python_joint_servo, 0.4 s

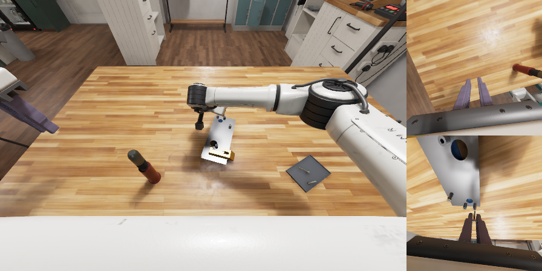R joints 80 7 -100 77 -137 88 106, 607 -67 76, 57 -32 -76, 47 88 -2, 11. L joints 71 80 -52 106 93 -110 17, 380 442 232, 0 0 -100, -14 -99 0, 20. Torso joints 334. Base. Head 0 55. Camera 142 0 532, 57 0 -82, 0 -100 0
right.servo_j([1.396, 0.117, -1.740, 1.353, -2.387, 1.540, 1.843])
right.gripper.move(0.011)
left.servo_j([1.245, 1.404, -0.907, 1.854, 1.619, -1.917, 0.298])
left.gripper.move(0.020)
torso.move(0.334)
base.move(0.000, 0.000, 0.000)
head.move(0.000, 0.960)

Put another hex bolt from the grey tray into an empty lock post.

right.servo_j([1.387, 0.119, -1.747, 1.346, -2.396, 1.527, 1.845])
right.gripper.move(0.007)
